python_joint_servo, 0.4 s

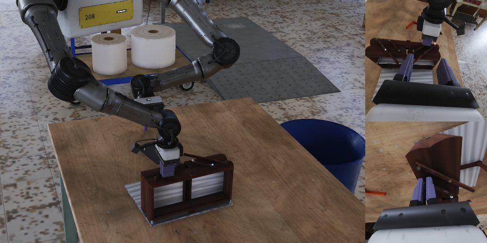R joints 65 12 -108 72 72 -62 -5, 507 -30 184, 0 0 -100, -96 28 0, 6. L joints 50 24 -120 119 -34 -91 -74, 351 24 274, 90 -26 -36, -28 -96 0, 54. Torso joints 583. Base. Camera 1778 -906 1174, -71 52 -46, 58 81 2
right.servo_j([1.143, 0.208, -1.884, 1.257, 1.252, -1.079, -0.083])
right.gripper.move(0.006)
left.servo_j([0.873, 0.414, -2.089, 2.073, -0.594, -1.589, -1.294])
left.gripper.move(0.054)
torso.move(0.583)
base.move(0.000, 0.000, 0.000)

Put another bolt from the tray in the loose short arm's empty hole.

right.servo_j([1.068, 0.217, -1.771, 1.263, 1.156, -1.155, 0.848])
right.gripper.move(0.000)
